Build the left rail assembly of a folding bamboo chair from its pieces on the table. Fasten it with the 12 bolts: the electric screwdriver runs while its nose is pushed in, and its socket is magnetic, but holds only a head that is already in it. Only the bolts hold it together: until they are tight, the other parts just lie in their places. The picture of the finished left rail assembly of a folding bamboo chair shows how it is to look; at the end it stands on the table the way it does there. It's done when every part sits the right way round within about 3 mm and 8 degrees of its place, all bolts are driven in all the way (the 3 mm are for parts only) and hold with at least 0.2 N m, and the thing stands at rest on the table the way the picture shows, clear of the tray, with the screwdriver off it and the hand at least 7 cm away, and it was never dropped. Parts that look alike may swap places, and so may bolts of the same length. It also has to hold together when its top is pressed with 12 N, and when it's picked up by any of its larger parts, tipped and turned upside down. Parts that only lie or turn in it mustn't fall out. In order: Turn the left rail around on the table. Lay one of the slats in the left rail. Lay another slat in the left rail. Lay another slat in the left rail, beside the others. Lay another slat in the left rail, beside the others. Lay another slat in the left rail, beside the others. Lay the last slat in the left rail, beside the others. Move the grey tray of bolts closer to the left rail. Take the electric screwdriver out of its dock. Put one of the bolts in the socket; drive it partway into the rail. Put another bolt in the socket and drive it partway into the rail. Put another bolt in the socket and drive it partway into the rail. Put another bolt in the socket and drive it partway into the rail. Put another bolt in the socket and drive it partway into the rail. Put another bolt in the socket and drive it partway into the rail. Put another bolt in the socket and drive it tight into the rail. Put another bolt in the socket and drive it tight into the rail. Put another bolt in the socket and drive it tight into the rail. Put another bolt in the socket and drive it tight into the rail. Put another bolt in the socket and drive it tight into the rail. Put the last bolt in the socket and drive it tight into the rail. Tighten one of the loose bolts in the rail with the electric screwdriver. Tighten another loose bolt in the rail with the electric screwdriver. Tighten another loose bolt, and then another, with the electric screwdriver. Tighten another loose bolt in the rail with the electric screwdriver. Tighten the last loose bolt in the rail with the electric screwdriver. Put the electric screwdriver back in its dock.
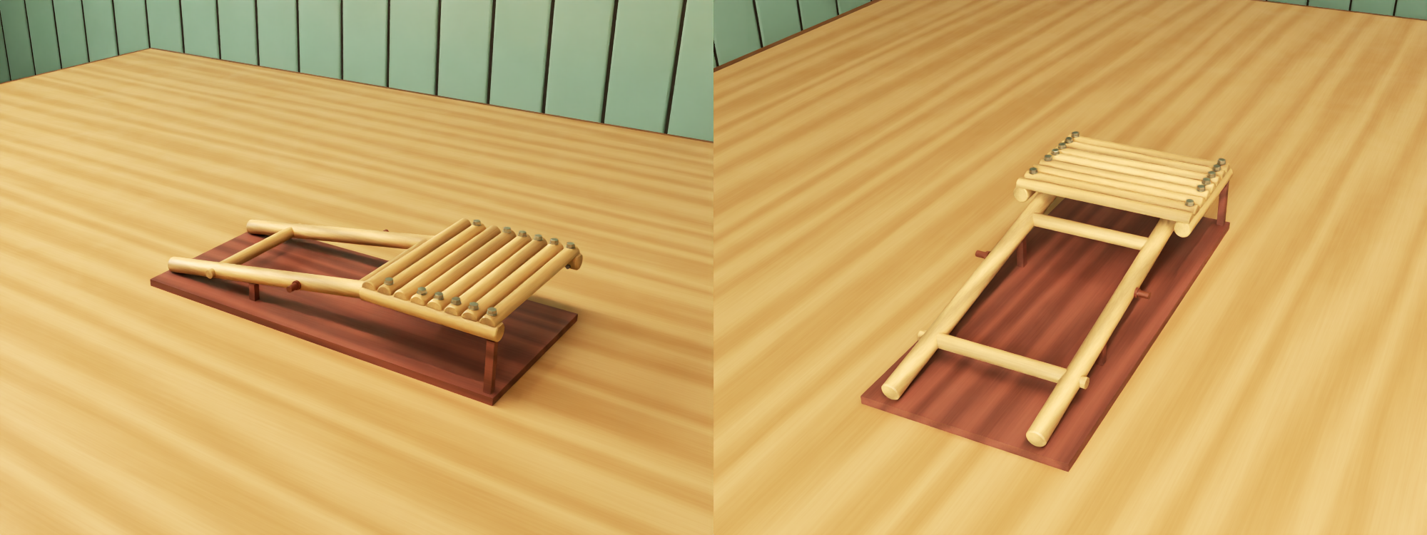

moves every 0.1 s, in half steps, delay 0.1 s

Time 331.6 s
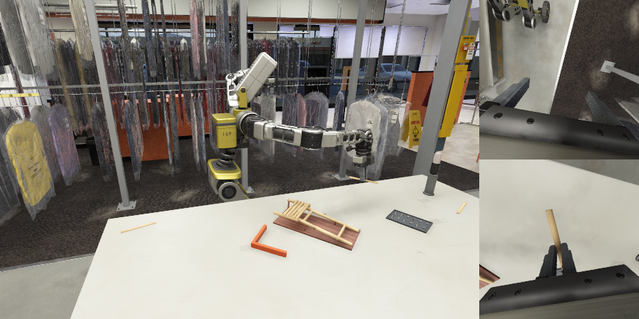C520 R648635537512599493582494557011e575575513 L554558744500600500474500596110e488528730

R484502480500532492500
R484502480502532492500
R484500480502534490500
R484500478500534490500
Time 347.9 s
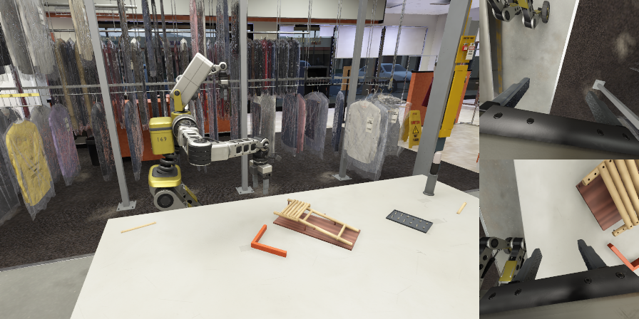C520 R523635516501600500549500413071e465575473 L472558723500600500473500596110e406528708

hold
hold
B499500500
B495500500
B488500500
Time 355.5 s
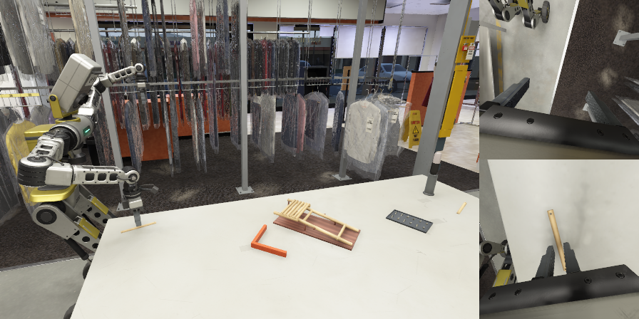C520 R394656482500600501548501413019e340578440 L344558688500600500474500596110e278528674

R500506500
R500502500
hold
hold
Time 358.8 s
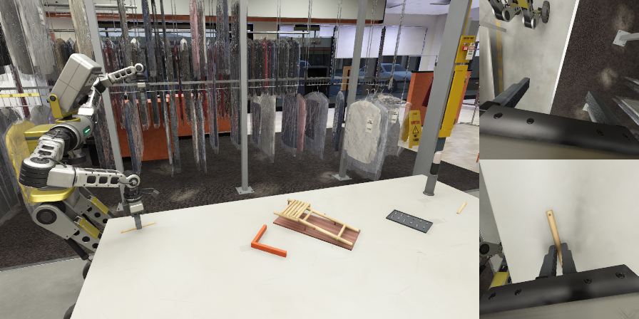C520 R394659482500600501549501413011e341579440 L344558688500600500474500596110e278528674

hold
R500500500500500500496
R500500500500500500509
hold
hold
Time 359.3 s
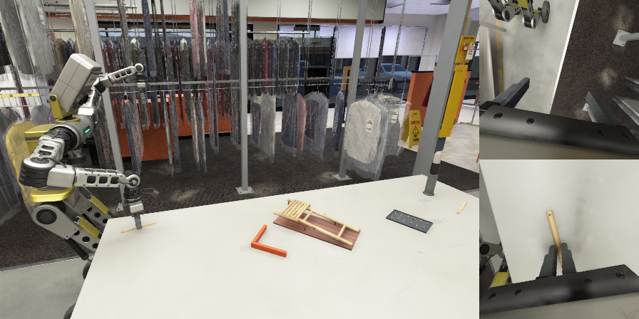C520 R394659482500600501549501413011e341579440 L344558688500600500474500596110e278528674

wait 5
R500496500
R500492500
R500492500
R500492500
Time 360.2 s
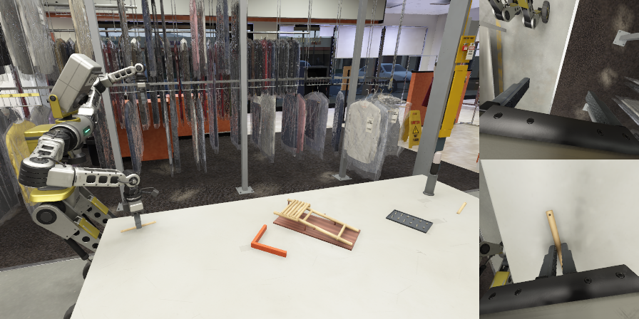C520 R394658482500600501549500413011e341578440 L344558688500600500474500596110e278528674

hold
hold
hold
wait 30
R500496500
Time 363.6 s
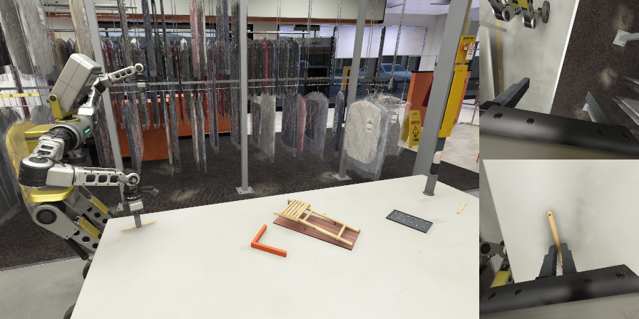C520 R394657482500600501549501413011e340578440 L344558688500600500474500596110e278528674

R500488500
R500472500
R502454500
R506436500
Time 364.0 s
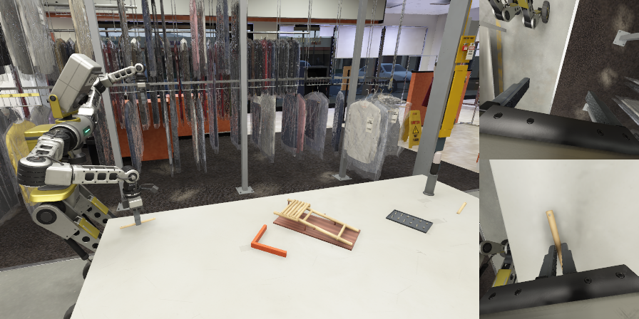C520 R395651482500600501549500413011e339577439 L344558688500600500474500596110e278528674

R512424500498498500500
R530432496496494496500
R548448492494490494500
R570470490492486490500
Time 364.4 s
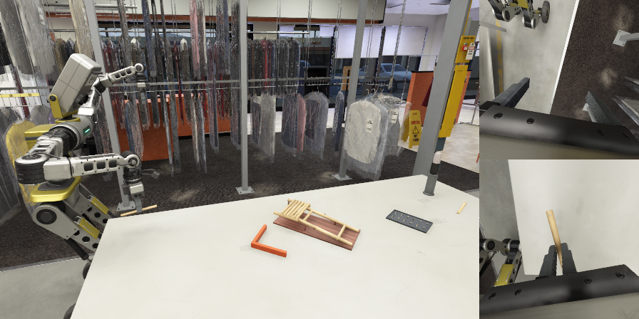C520 R399637481502600499552498414011e339576439 L344558688500600500474500596110e278528674

R590488490490484488500
R600500488488482486500
R602504486486480484500
R602504486484480484500e554504536
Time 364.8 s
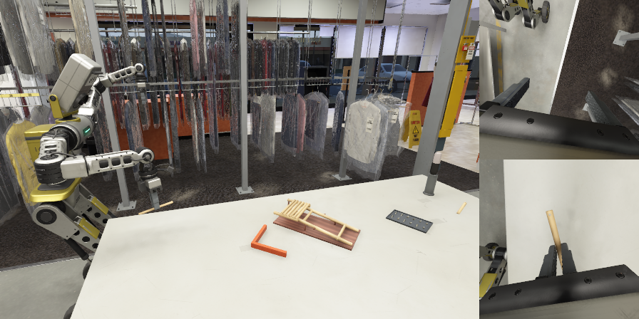C520 R419635479512599492562487422011e350578445 L344558688500600500474500596110e278528674

R604504488484480486500
R606504488484480486500
R606508486484480486500
R598506486484482486500
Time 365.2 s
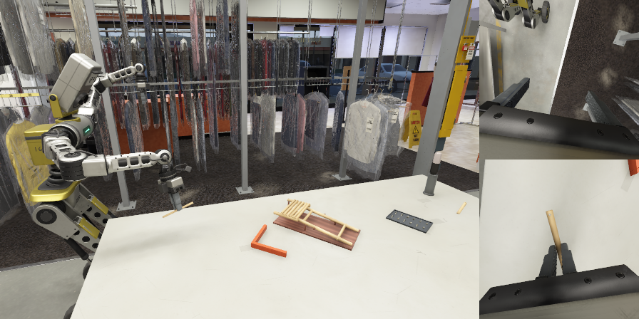C520 R442636476523596484571472435011e362579454 L344558688500600500474500596110e278527674

R586504488486484488500
R566502492488486490500
R544502494492492494500
R524500494496496496500
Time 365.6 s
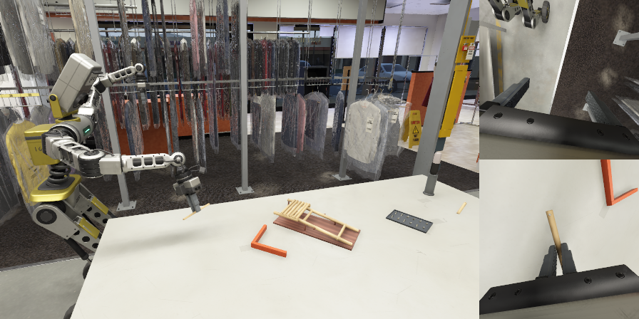C520 R459637474532592478575461446011e371581465 L344558688500600500474500596110e278527674

hold
hold
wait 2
B501500500
B506500500
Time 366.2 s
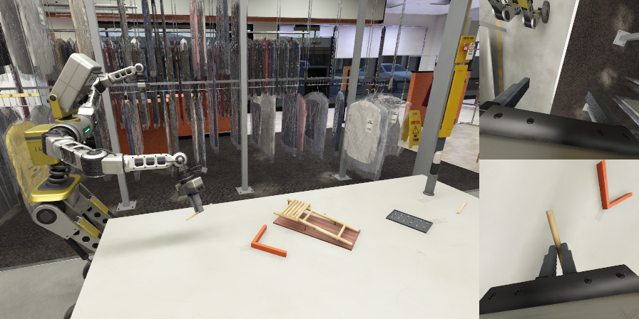C520 R461636474533591477575460447011e373582467 L344558688500600500474500596110e278527674

B515500500
B526500500
B536500500
B545500500
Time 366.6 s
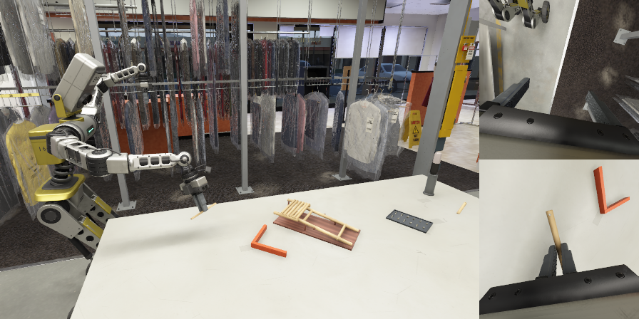C520 R466636475534591477575459447011e379582469 L350557690500600500474500596110e284527676

B552500500
B558500500
B562500500
B565500500
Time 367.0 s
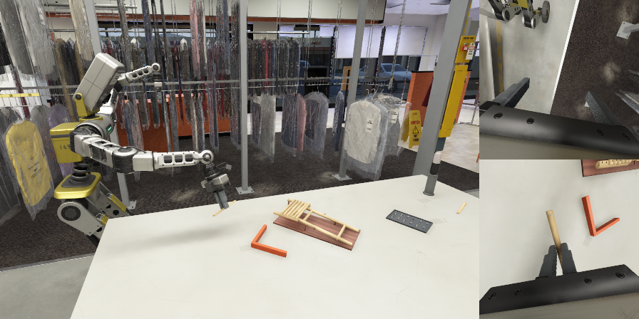C520 R488636481533591477575460447011e401582475 L372558695500600500474500596110e306527681

B565500500
B565500500
R500500500 B563500500
B559500500
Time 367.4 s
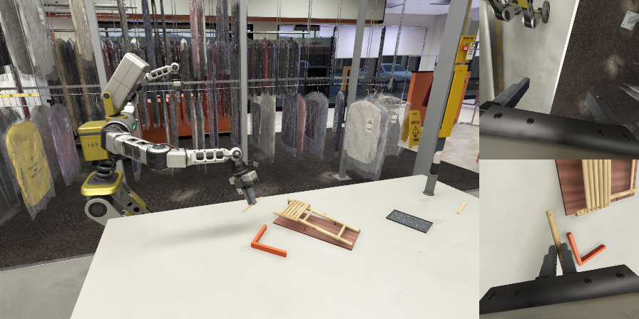C520 R520636489533592477575460447011e436582484 L404558704500600500474500596110e341527691

B553500500
B546500500
B538500500
B529500501
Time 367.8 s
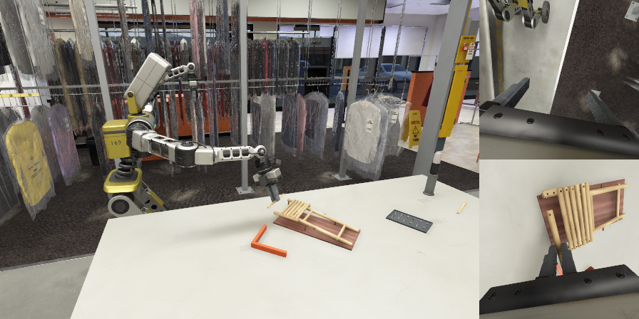C520 R542637495533592477575460447011e456582489 L426558710499600500474500596110e361527696

B519500501
B509500500
hold
hold
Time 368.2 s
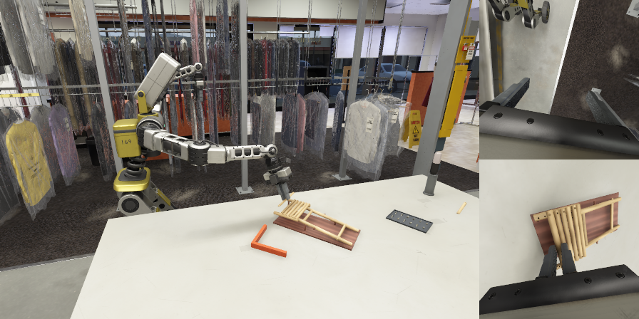C520 R549637497533592477575460447011e461582491 L433558711499600500474500596110e366527697

hold
hold
hold
hold
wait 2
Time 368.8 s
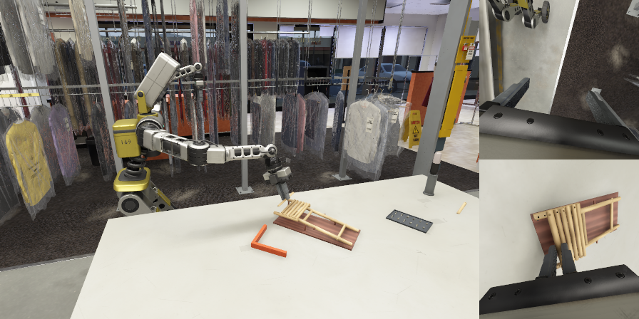C520 R549637497533591477575460447011e461582491 L432558711500600500474500596110e366527697

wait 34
R500504500
R498508500
R498514500
R496520500
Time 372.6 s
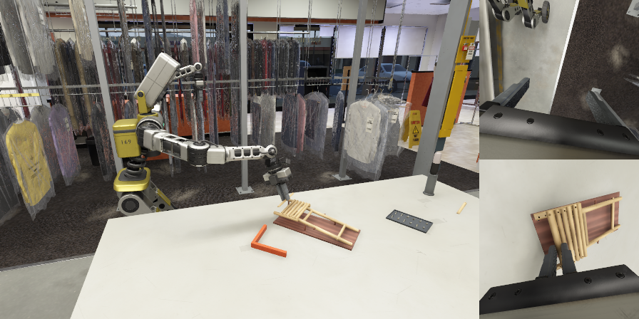C520 R549638497533591477575460447011e461582491 L432558711500600500474500596110e366527697

R496522502
R498520500
R500516500
R500514500
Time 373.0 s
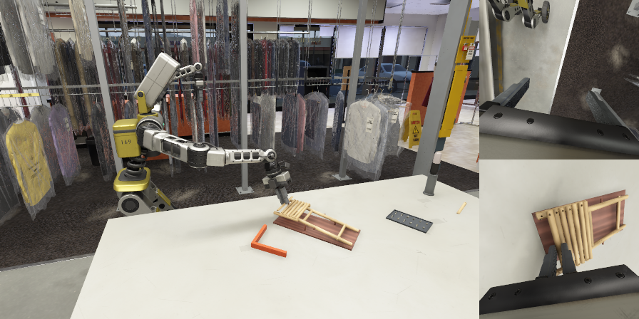C520 R548642497533591477575460447011e461584490 L432558711500600500474500596110e366527697

R500510500
R500504498
hold
R500500500
hold
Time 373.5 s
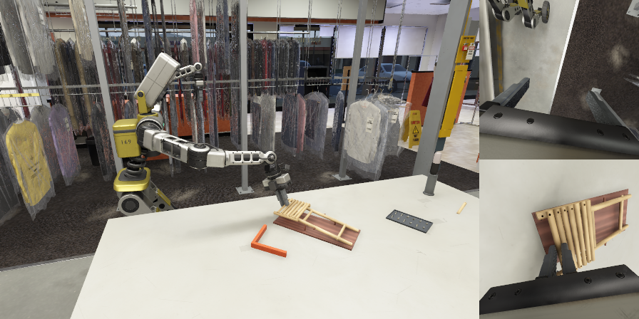C520 R548644497533591477575460447011e461585491 L432558711500600500474500596110e366527697

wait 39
R500500500500500500515
R500500500500500500507
hold
hold
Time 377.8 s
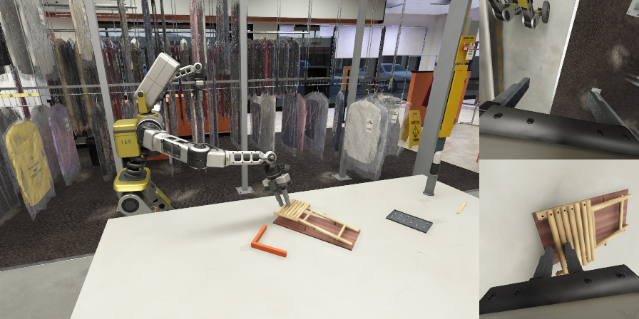C520 R548644497533591477575460447018e461585491 L432558711500600500474500596110e366527697

hold
R500496500
R498488500
R498474500
R494466492502502500500
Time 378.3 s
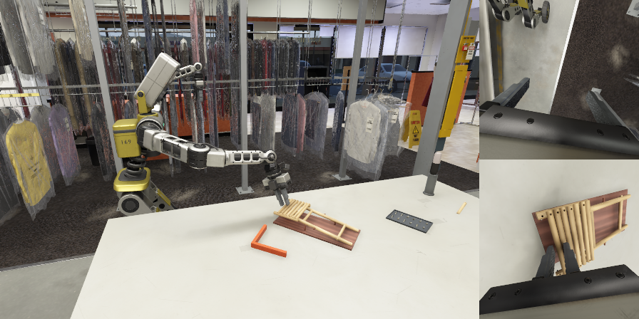C520 R548643497533591477575460447018e461584490 L432558711500600500474500596110e366527697

R484464482502504502500
R474468468506504506540
R464478452508506508540
R454488438510508510540
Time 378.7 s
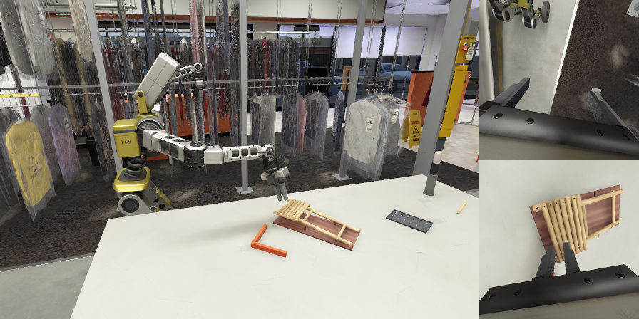C520 R545635493531593479574462445029e458581486 L432558711500600500474500596110e366527697

R444498432512508512500
R436502426512508514500
R434502424512510514500
R432502426512510512500
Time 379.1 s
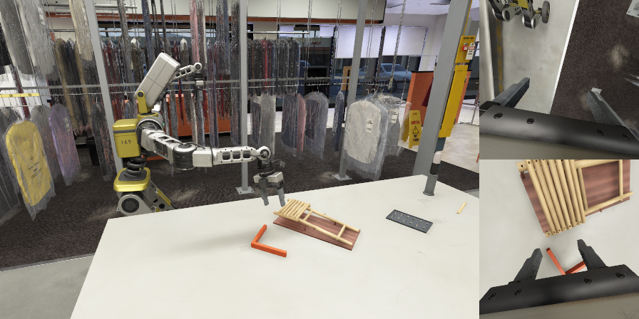C520 R531634476520597486573475437069e447580475 L432558711500600500474500596110e366527697

R430502426512510512500
R430502426512510514500
R432502426512510514500
R438502432510510514500
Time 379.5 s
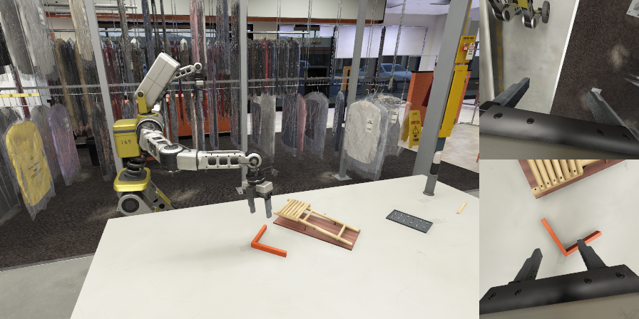C520 R518634461511599493570487430069e440578469 L432558711500600500474500596110e366527697

R446502440508510512500
R458504454508506510500
R470502470506504506500
R484500482502504504500
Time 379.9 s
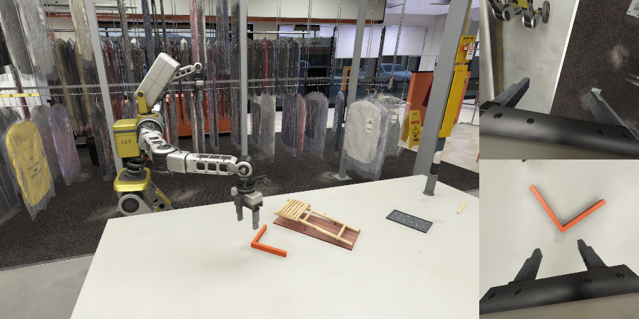C520 R506635448502600500566498425069e435578466 L432558711500600500474500596110e366527697

R494500492
hold
hold
hold
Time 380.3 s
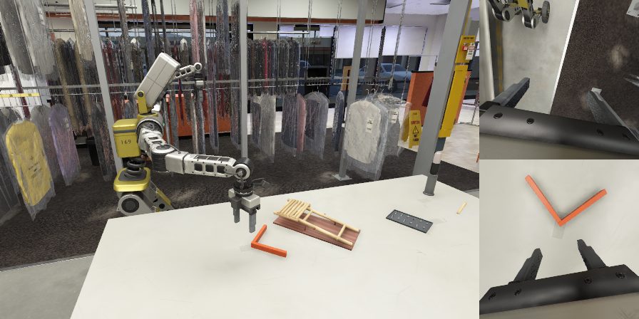C520 R504635446500600501565500424069e435578466 L432558711500600500474500596110e366527697

hold
B502500500
B505500500
B510500500
B515500500
B520500500
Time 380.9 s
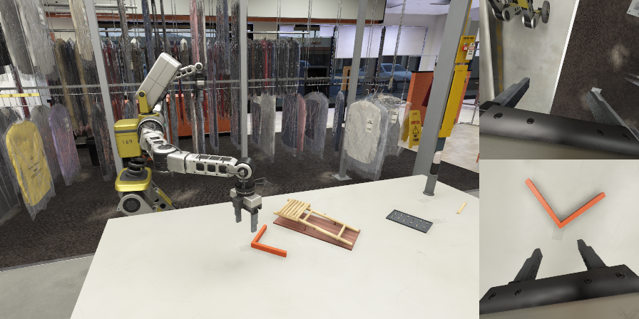C520 R506635446501600501565500424069e437578467 L434558712500600500474500596110e368527698

B525500500
B529500500
B533500500
B537500499
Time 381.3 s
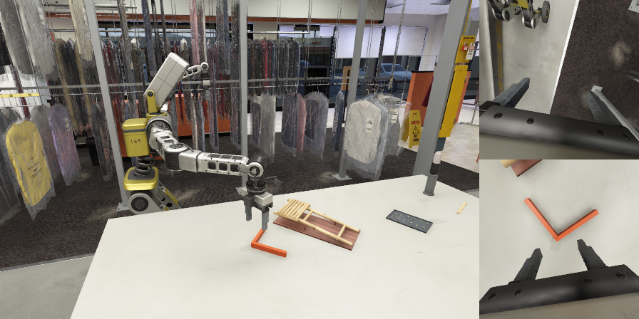C520 R516635449501600501565500424069e447578469 L445558715500600500474500596110e379527701

B541500499
B544500500
B548500500
B552500500
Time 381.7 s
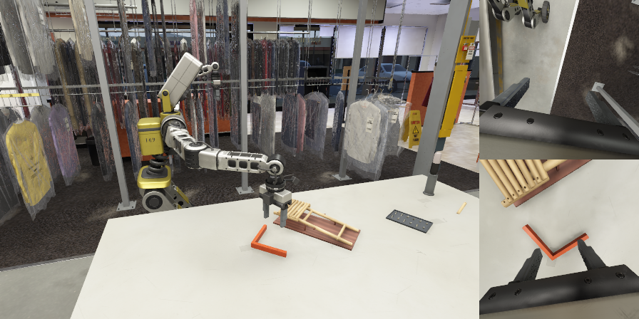C520 R534635453500600501565500424069e464578474 L462558719500600500474500596110e396527705

B555500500
B558500500
B560500499
B563500499
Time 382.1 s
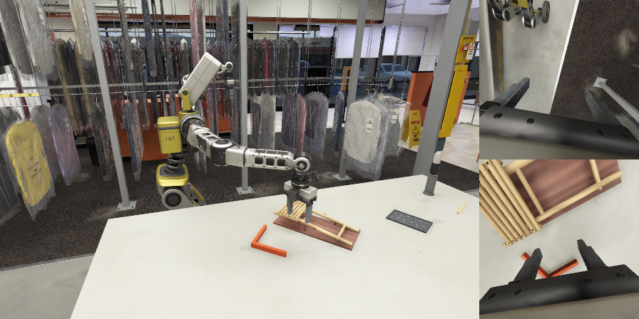C520 R557635459500600501565500424069e488578480 L486558725500600500474500596110e420527711

B565500500
B568500500
B569500500
B570500499
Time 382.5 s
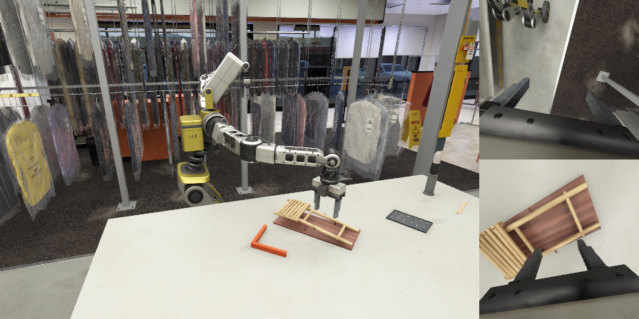C520 R585635467500600501565500424069e516578487 L514558733500600500474500597110e448527719

B572500499
R498500498 B573500500
R500500500 B573500500
B573500499
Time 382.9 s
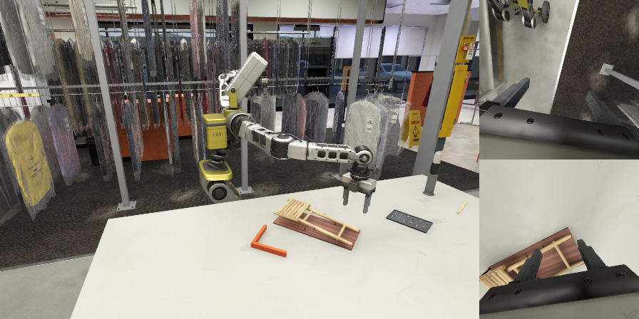C520 R620635475500600501565500424069e554578497 L550558742500600500474500597110e487527729

B573500499
B573500500
B572500500
B571500500
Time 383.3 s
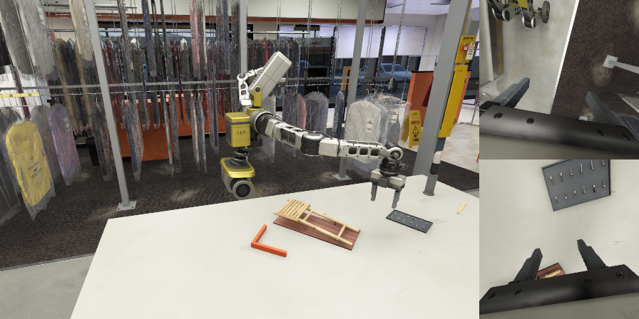C520 R651635484500600501565500424069e586578505 L582558750500600500474500597110e519527737

B570500500
B569500499
B567500499
L500500498 B564500500
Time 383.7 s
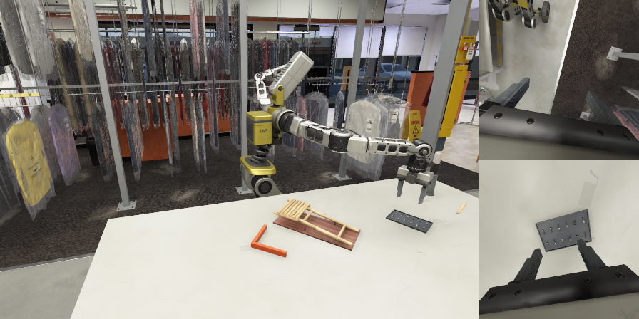C520 R681635491500600501565500424069e616578513 L612558757500600500474500597110e549527745

R500500500 L500500500 B562500500
B560500499
B557500499
B553500500
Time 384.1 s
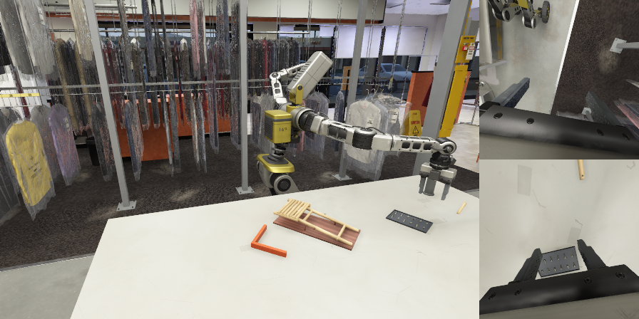C520 R708635498500600501564500424069e642578520 L639558764500600500474500597110e576527752

B550500500
B547500500
B544500500
B540500500
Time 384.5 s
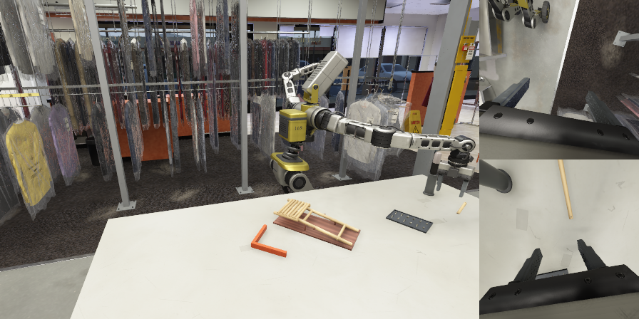C520 R727635503500600501564500424069e658578524 L658558769500600500474500597110e592527756

B535500500
B531500500
B527500500
B522500499
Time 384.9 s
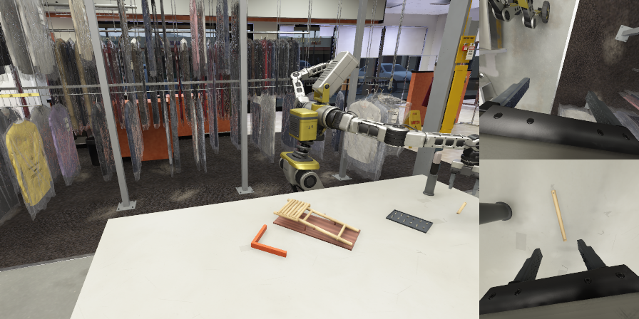C520 R742635507500600501564500424069e673578528 L674558773500600500474500597110e607527760

B518500499
B513500500
B509500501
hold
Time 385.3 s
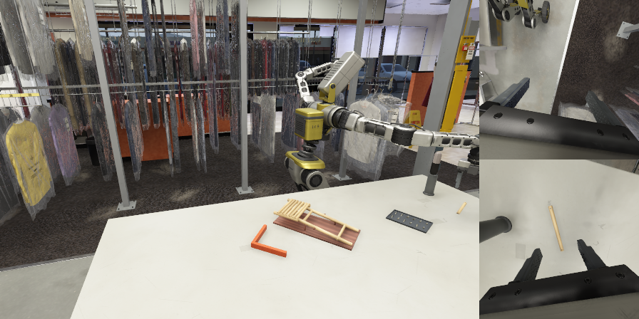C520 R750635508500600501564500423069e681578530 L682558775499600500475500597110e615527762

hold
hold
hold
L500500500
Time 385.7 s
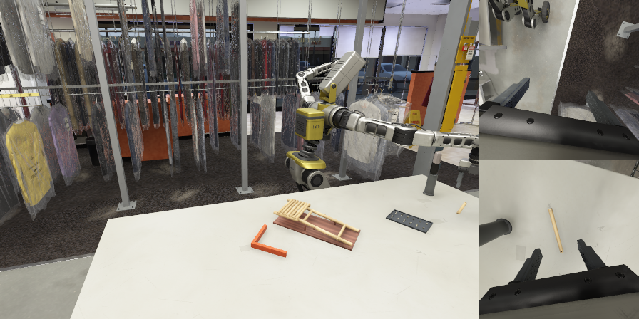C520 R751635509500600501564500424069e682578530 L682558775500600500474500597110e616527762

hold
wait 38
R500502500500500500460
R500510502500500500460
R498522504500500500460
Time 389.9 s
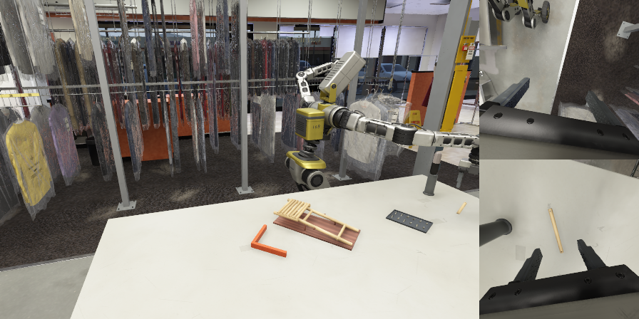C520 R751635509501600501564500423049e682578530 L682558775500600500474500597110e616527762

R496538504500498500486
R496552504
R496562504
R498566504
